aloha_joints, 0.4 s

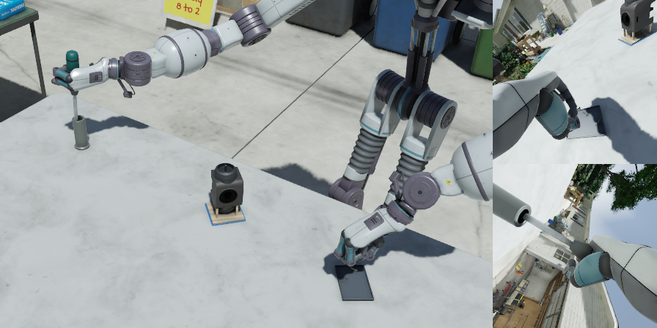R joints 37 38 -22 68 -53 -32 8, 866 -650 248, 41 -91 1, 91 41 6, 0, tips 47 73 130, 29 47 85, 8 46 84. L joints 83 68 -114 107 36 -26 55, 582 343 71, 0 -2 -100, -94 34 0, 0, tips 24 -50 133, 28 -66 135, 9 -56 79. Torso joints 564. Base. Camera 1482 913 1112, -54 -59 -60, -76 64 5
[1.448, 1.186, -1.989, 1.868, 0.622, -0.453, 0.952, 0.00, 0.024, -0.050, 0.133, 0.028, -0.066, 0.135, 0.009, -0.056, 0.079, 0.651, 0.660, -0.383, 1.195, -0.925, -0.552, 0.138, 0.00, 0.047, 0.073, 0.130, 0.029, 0.047, 0.085, 0.008, 0.046, 0.084, 0.564, 0.000, 0.000, 0.000]

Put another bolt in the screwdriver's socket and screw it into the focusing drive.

[1.567, 1.191, -1.989, 1.943, 0.768, -0.553, 0.933, 0.00, 0.025, -0.054, 0.131, 0.028, -0.062, 0.133, 0.009, -0.056, 0.079, 0.632, 0.720, -0.425, 1.405, -0.697, -0.624, -0.048, 0.00, 0.047, 0.077, 0.128, 0.030, 0.056, 0.073, 0.008, 0.053, 0.073, 0.564, 0.000, 0.000, 0.000]
